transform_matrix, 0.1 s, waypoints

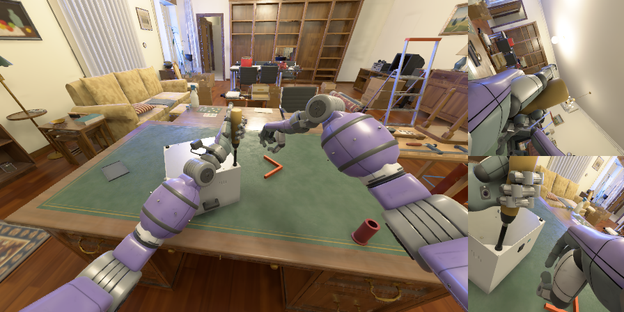R 655 -43 248, 0 21 -98, 74 65 14, 2, tips 18 35 106, 18 59 108, 6 43 74, -10 40 66. L 637 16 364, 30 -88 38, -94 -34 -5, 0, tips 66 -95 79, 21 -32 76, 5 -28 62, -11 -27 54. Base. Head 7 36. Camera 177 11 555, 80 11 -58, 13 -99 0
right matrix: -0.670 0.743 -0.002 0.655 0.726 0.655 0.211 -0.043 0.158 0.140 -0.978 0.248; gripper: 0.002; thumb: 0.018 0.035 0.106; index: 0.018 0.059 0.108; middle: 0.006 0.043 0.074; ring: -0.010 0.040 0.066
left matrix: -0.176 -0.939 0.297 0.637 0.337 -0.341 -0.878 0.016 0.925 -0.054 0.376 0.364; gripper: 0.000; thumb: 0.066 -0.095 0.079; index: 0.021 -0.032 0.076; middle: 0.005 -0.028 0.062; ring: -0.011 -0.027 0.054
base: 0.000 0.000 0.000
head: 0.131 0.625

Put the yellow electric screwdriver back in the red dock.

right matrix: -0.670 0.743 -0.002 0.655 0.726 0.655 0.211 -0.043 0.158 0.139 -0.978 0.248; thumb: 0.018 0.034 0.106; index: 0.018 0.059 0.107; ring: -0.010 0.040 0.065
left matrix: -0.172 -0.938 0.301 0.638 0.337 -0.343 -0.877 0.016 0.926 -0.049 0.375 0.361; thumb: 0.064 -0.095 0.080; index: 0.021 -0.032 0.073; middle: 0.005 -0.029 0.061; ring: -0.011 -0.029 0.051
head: 0.129 0.629
